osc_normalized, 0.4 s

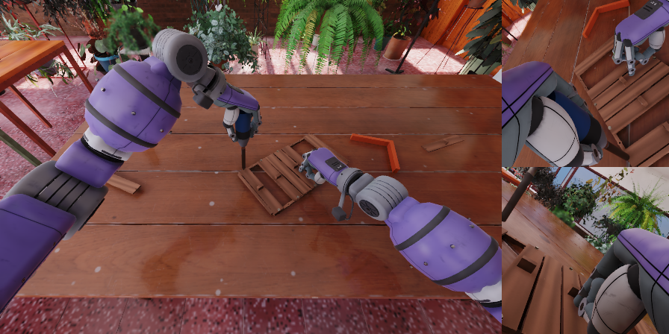R 552 -152 26, 47 27 -84, 73 42 54, 0, tips 21 44 81, 18 47 124, 6 44 75, -10 40 66. L 562 22 151, 0 3 -100, -49 87 3, 27, tips 15 -27 124, 21 -69 125, 4 -68 124, -12 -65 121. Base. Head 0 50. Camera 183 0 478, 64 0 -77, 0 -100 0

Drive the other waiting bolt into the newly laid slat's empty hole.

[0.000, 0.000, 0.000, 0.000, 0.000, 0.000, 1.00, 0.000, 0.000, 0.000, 0.000, 0.000, 0.000, 0.000, 0.000, 0.000, 0.000, 0.000, 0.000, -0.001, -0.001, -0.022, 0.000, 0.000, 0.000, 0.74, 0.000, 0.000, 0.000, 0.000, 0.000, 0.000, 0.000, 0.000, 0.000, 0.000, 0.000, 0.000, 0.000, 0.000, 0.000, 0.000, 0.000]
